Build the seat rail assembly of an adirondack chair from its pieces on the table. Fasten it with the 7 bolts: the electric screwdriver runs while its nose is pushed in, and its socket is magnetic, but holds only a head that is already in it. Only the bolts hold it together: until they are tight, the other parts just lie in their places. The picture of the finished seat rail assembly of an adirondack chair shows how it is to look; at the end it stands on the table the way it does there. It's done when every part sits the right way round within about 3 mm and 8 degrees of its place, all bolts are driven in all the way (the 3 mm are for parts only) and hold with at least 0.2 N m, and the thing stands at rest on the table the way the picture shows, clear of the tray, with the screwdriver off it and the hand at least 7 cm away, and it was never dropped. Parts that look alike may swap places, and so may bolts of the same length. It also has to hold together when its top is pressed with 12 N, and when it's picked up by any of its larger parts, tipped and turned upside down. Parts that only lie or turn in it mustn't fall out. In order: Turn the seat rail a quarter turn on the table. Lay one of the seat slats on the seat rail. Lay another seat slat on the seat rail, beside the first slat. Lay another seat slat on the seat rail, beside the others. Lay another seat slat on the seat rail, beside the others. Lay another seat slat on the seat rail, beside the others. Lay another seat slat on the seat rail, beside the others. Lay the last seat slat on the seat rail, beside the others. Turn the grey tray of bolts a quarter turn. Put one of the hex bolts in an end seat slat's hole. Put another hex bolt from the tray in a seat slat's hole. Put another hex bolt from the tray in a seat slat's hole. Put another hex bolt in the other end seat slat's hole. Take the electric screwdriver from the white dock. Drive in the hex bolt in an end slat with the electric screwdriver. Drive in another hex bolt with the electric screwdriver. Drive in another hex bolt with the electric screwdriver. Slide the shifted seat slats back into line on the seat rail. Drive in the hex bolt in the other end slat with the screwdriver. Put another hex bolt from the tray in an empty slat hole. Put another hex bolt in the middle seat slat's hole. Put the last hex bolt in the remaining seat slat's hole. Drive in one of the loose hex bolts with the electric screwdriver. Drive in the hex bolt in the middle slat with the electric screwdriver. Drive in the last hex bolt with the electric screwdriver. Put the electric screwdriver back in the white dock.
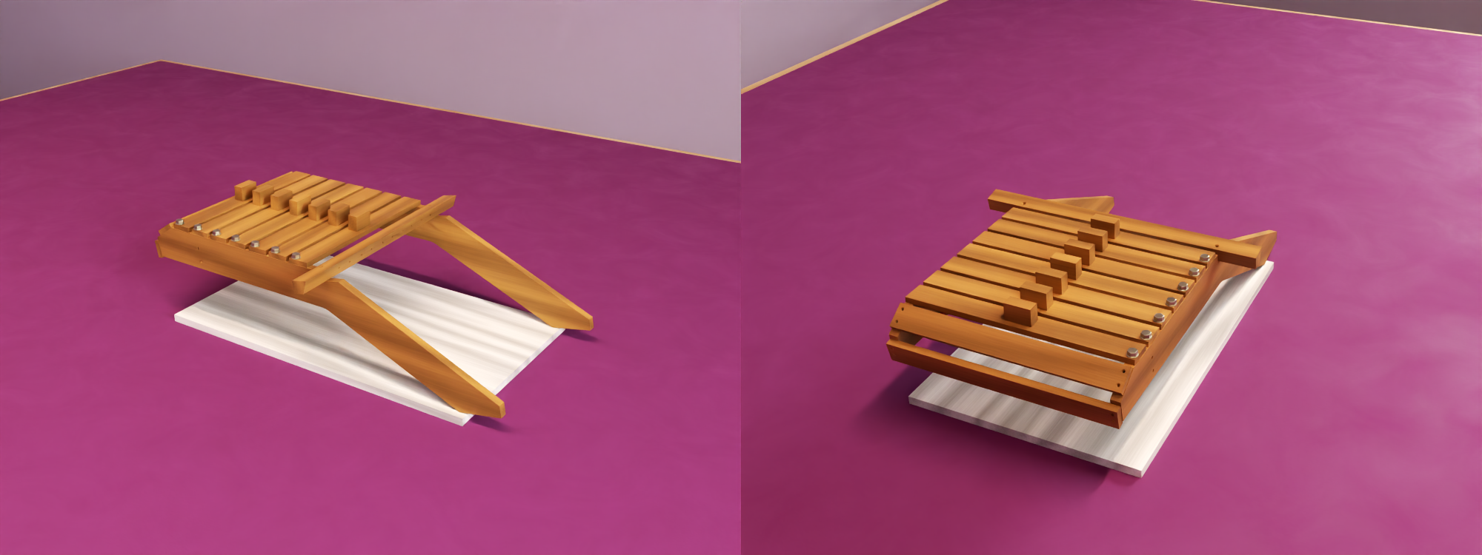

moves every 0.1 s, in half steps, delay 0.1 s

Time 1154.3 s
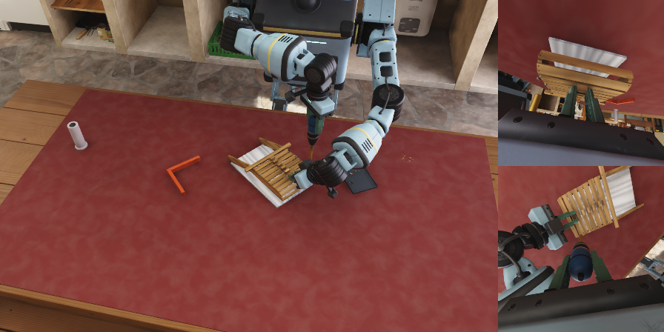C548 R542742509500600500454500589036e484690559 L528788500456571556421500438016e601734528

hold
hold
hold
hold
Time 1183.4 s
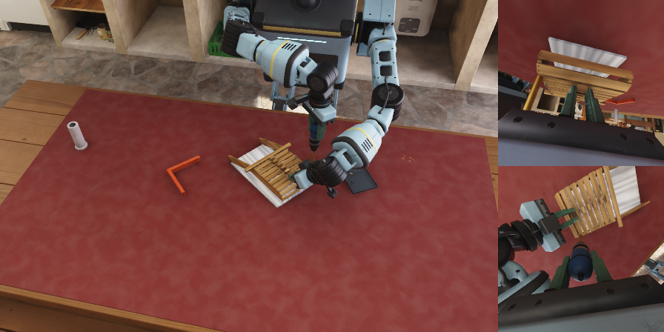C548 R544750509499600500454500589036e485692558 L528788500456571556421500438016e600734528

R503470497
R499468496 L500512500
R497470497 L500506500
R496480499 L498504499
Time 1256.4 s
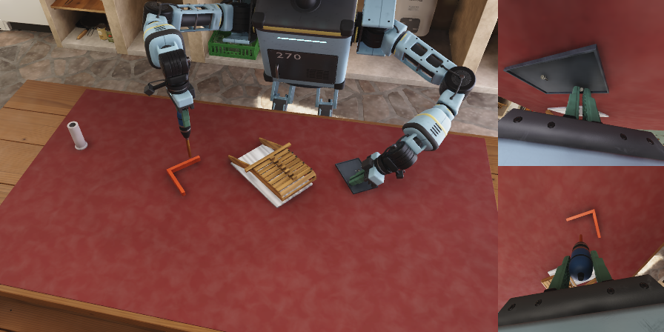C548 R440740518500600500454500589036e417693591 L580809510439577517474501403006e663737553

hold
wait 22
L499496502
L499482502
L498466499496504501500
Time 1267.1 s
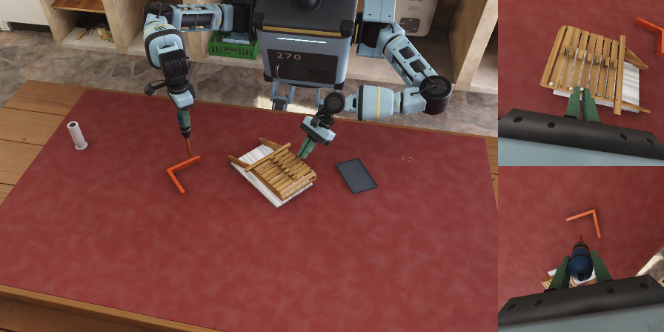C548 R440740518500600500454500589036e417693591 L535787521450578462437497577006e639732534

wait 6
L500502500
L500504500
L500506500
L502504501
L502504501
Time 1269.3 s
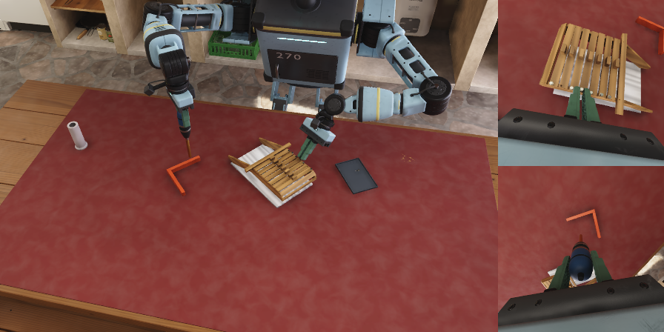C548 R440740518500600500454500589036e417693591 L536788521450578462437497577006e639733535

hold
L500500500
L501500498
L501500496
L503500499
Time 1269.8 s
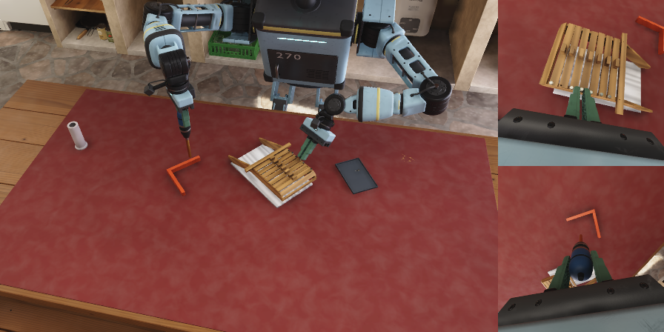C548 R440740518500600500454500589036e417693591 L536789521450578462437497577006e639733535

hold
L499500502
L497500503
hold
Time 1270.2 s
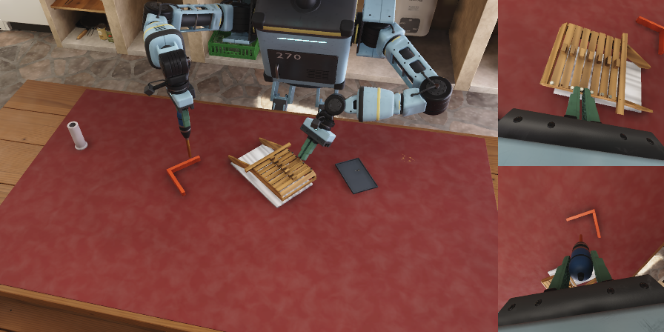C548 R440740518500600500454500589036e417693591 L536789521450578462437497577006e639733535

hold
L500500500
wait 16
L498502499
hold
L498504499
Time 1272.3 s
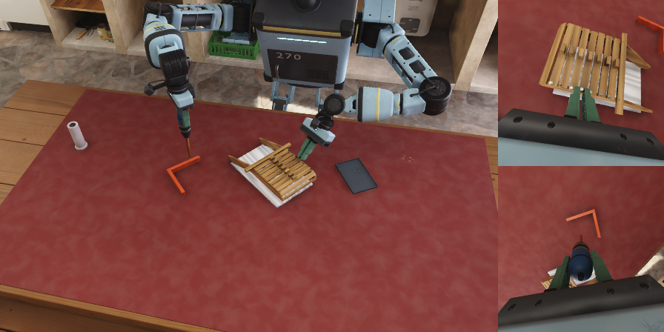C548 R440740518500600500454500589036e417693591 L535789521450578462437497577006e638733535

hold
L500502500
L503502499
L502502501
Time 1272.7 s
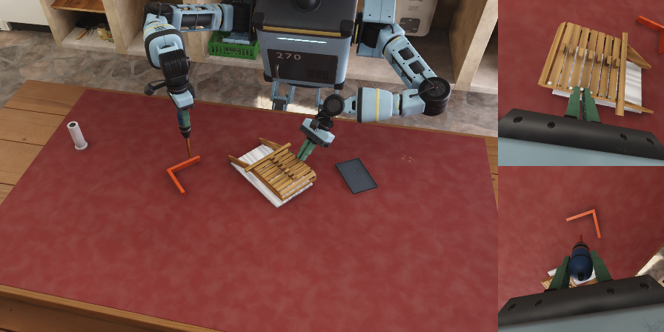C548 R440740518500600500454500589036e417693591 L535789521450578462437497577006e638734534

L500502500
L498502499
L498502499
L498502499
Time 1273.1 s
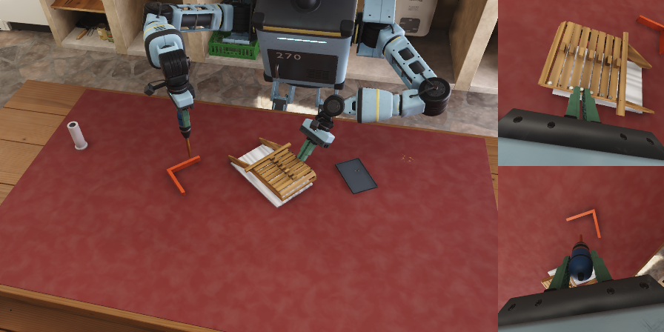C548 R440740518500600500454500589036e417693591 L535790521450578462437497577006e638734535

L501502498
L503502499
hold
L502502501
L499502502
L497502501
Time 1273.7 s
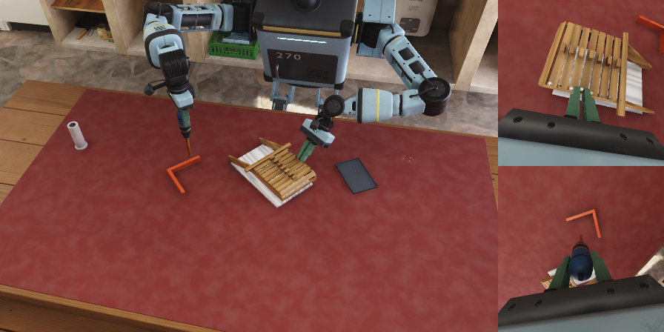C548 R440740518500600500454500589036e417693591 L535790521450577462437497577006e638734535

L496502501
L498502499
L499502497
L501502498
L503504499
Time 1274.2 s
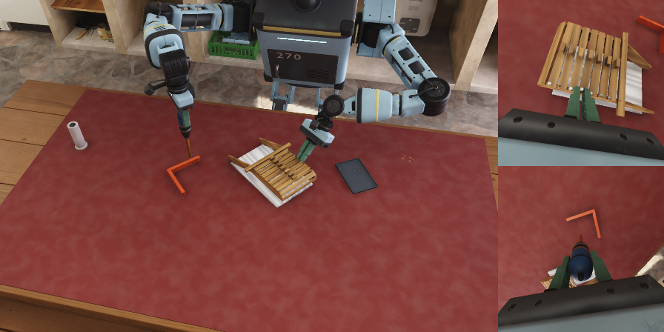C548 R440740518500600500454500589036e417693591 L535790521450578462437497577006e638734534

hold
L502504501
hold
L501502498
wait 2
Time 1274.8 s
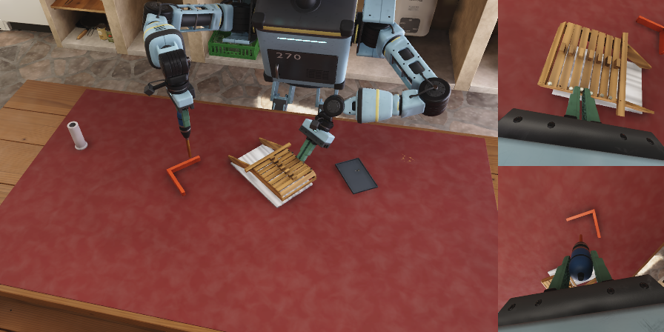C548 R440740518500600500454500589036e417693591 L535790521450577462437497577006e638734535

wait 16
L500500500
L502496501
L502494501
hold
hold
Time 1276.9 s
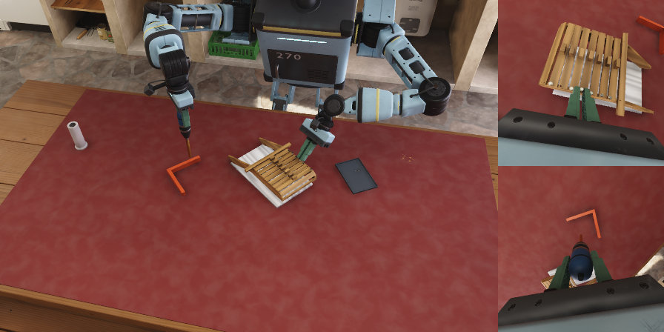C548 R440740518500600500454500589036e417693591 L535789521450578462437497577006e638734535

L500502500
L499504502
L499506502
L501504503
hold
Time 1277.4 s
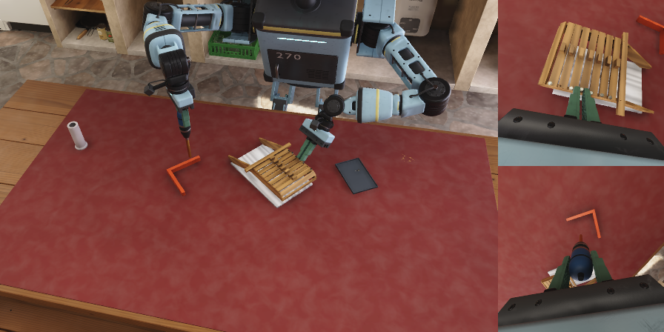C548 R440740518500600500454500589036e417693591 L535790521450578462437497577006e638734535

hold
hold
L498500499
hold
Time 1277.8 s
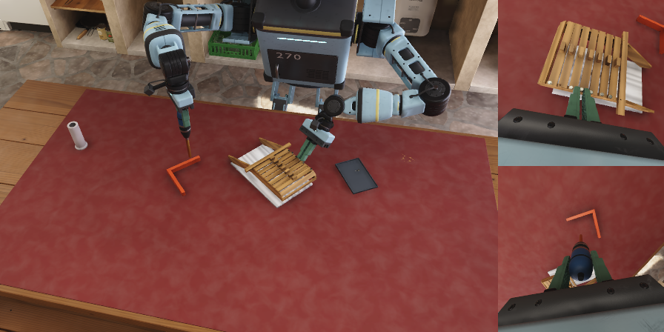C548 R440740518500600500454500589036e417693591 L535790521450578462437497577006e638734535

L501500498
hold
L502500501
L499500502
hold
L496500501
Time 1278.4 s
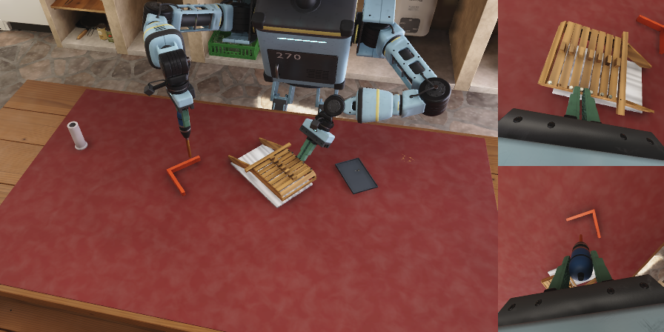C548 R440740518500600500454500589036e417693591 L535790521450578462437497577006e638734535

L498500499
L499500497
L501500496
L504500499
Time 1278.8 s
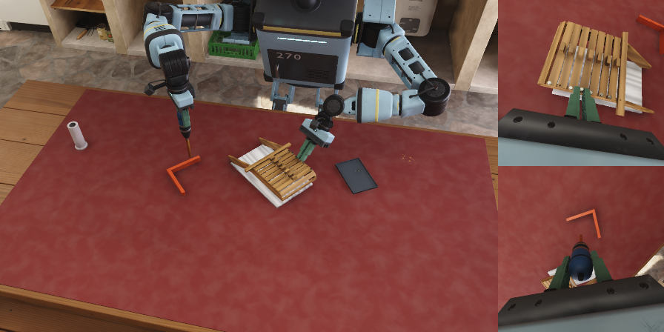C548 R440740518500600500454500589036e417693591 L535790521450578462437497577006e638734535

L504502501
L501502503
L499502502
L497502501
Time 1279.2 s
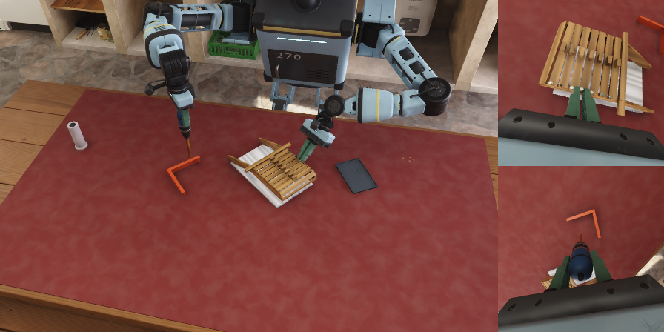C548 R440740518500600500454500589036e417693591 L536790521450577462437497577006e639734535

L498502499
hold
hold
hold
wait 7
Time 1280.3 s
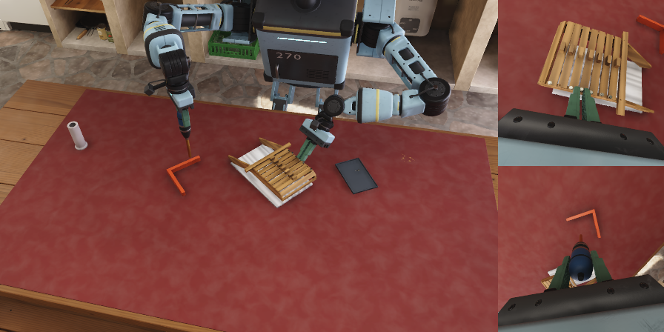C548 R440740518500600500454500589036e417693591 L535790521450578462437497577006e638734535

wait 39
L498500499500500500514
L499500497500500500504
L501498498
hold
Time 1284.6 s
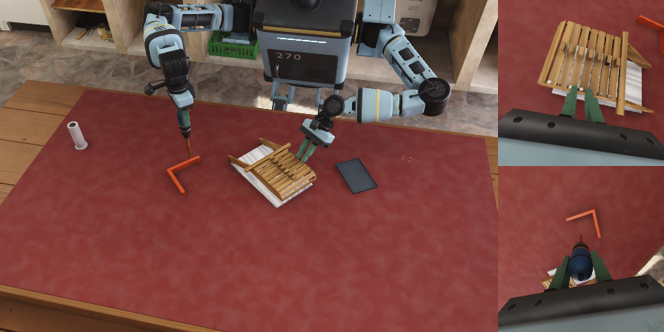C548 R440740518500600500454500589036e417693591 L535790521450578462437497577015e638734535

L501496503
L506488508
L514480510502498501500
L530478511509490505500
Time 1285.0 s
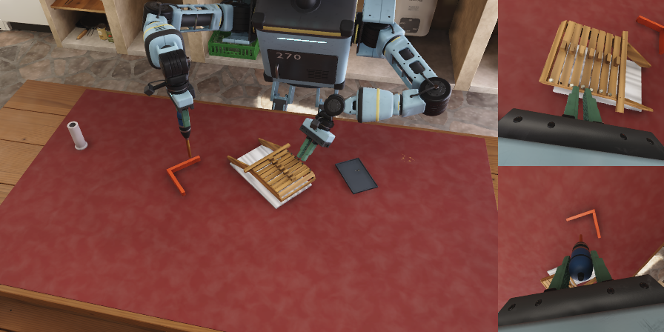C548 R440741518500600500454500589036e417693591 L536789521450578462437497577010e639734535

L545482512515482511500
L551492510524472516500
L551502505531466520504
L547504502535462521500e553498537
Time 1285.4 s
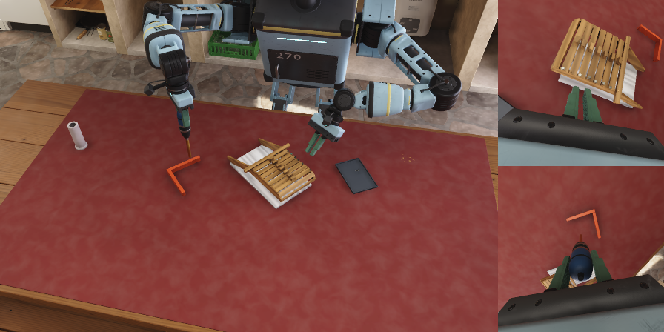C548 R440740518500600500454500589036e417693591 L544785523449578464428484567010e648733540

L547504504538460520500
L543506503538460520500
L541508502538460520500
L540508500538460520500
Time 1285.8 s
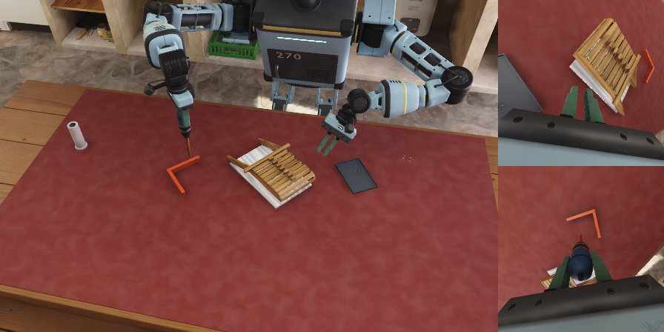C548 R440741518500600500454500589036e417693591 L554786524447579470417458535014e659733548

L538508499540460519500
L537508501541458517500
L535508501539458516500
L535508501539458516500
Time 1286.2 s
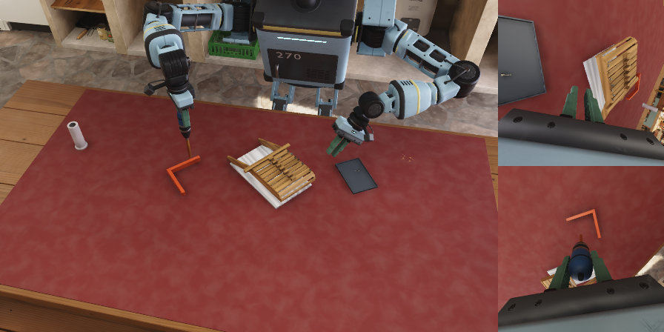C548 R440740518500600500454500589036e417693591 L562788524444580477419442494014e667733555

L535506501541458515500
L535506501542460513500
L536506499540460512500
L538508499540458512500
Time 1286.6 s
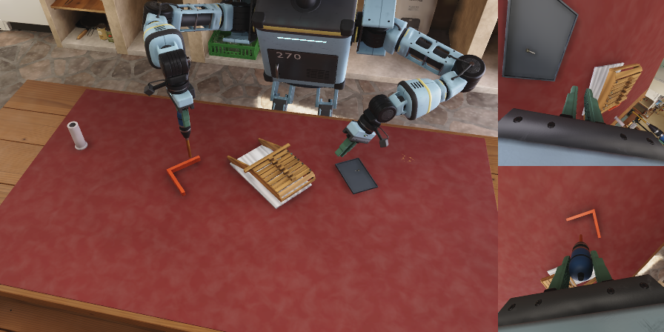C548 R440740518500600500454500589036e417693591 L570789524442580484434442452014e672732562

L537510501541458511500
L537512501541458511500
L538512499541460511500
L542512500541460509500
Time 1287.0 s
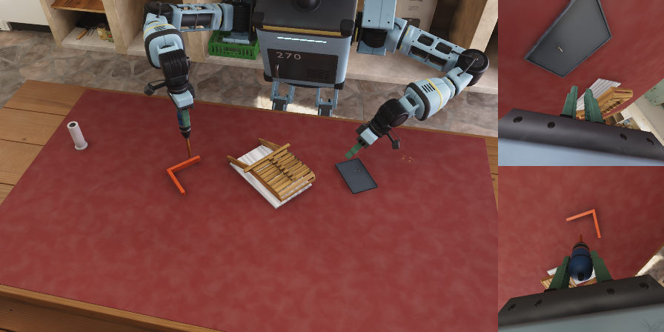C548 R440740518500600500454500589036e417693591 L578791524440579489459458419014e676730567

L544512501542462507500
L546516502540462506500
L544518499536466505500
L542520500528472504500
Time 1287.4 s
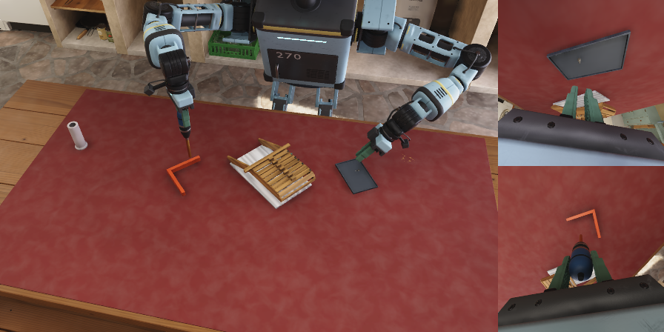C548 R440740518500600500454500589036e417693591 L587794524438578496488485402014e679728573

L535526501520480502500
L523530501512490502500
L508528500
L502518501
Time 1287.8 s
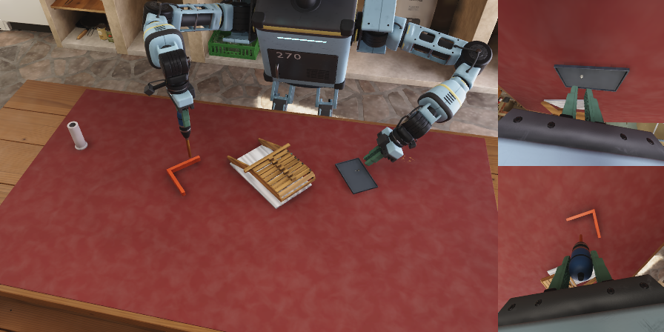C548 R440740518500600500454500589036e417693591 L594799524437577499503501400014e681728575

L500506500
hold
hold
hold
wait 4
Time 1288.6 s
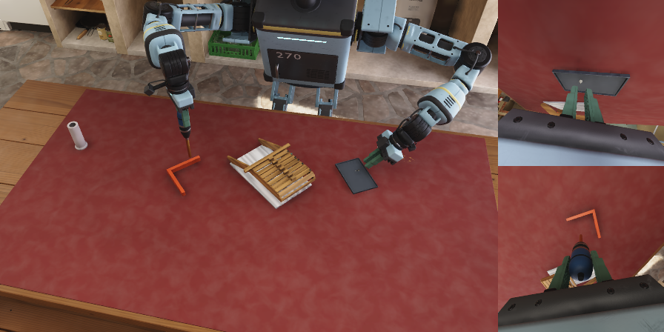C548 R440740518500600500454500589036e417693591 L594801524436577499503501400014e680729575

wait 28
L494506500498496499500
L485516500498494499500
L479524502498492499500
L478528504497490501500e492508485
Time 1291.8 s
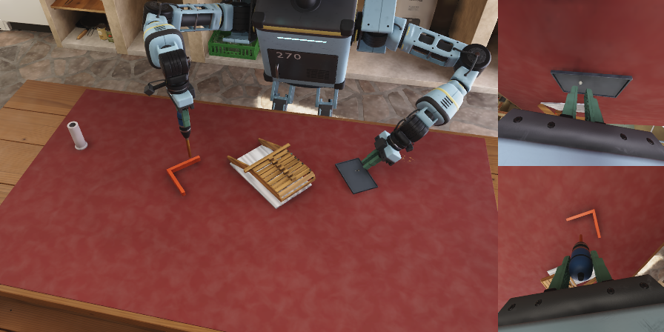C548 R440740518500600500454500589036e417693591 L592803524437578496506501400014e680730574

L480522504499492502500
L487514500
L492510500
L492512500
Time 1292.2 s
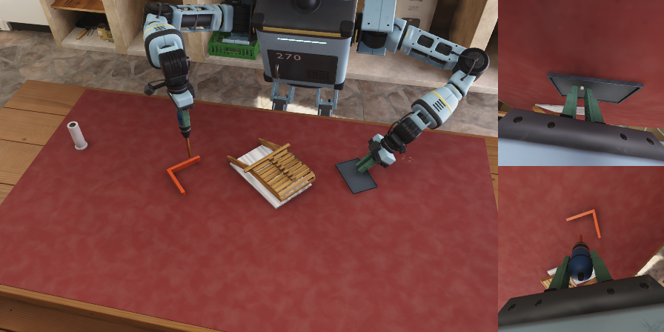C548 R440740518500600500454500589036e417693591 L589808524437577493511500401014e678731571

L494508500
hold
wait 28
L500504500500500500486
hold
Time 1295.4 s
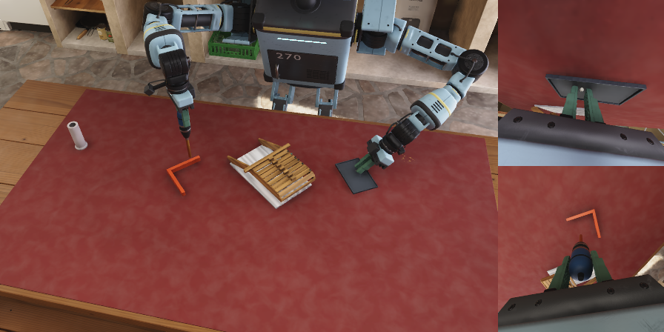C548 R440740518500600500454500589036e417693591 L588809524437577493511500401014e678732570

hold
L500504500
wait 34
L498492499
L496476499499502497500
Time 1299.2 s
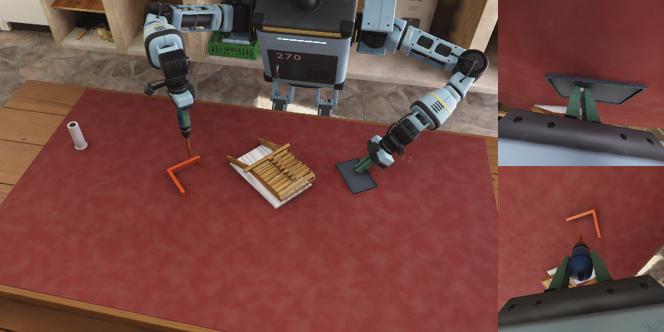C548 R440740518500600500454500589036e417693591 L588809524437577493511500401006e678732570

L487466496487512496500
L475466494474526496500
L466470494464536493500
L464472493459540491500
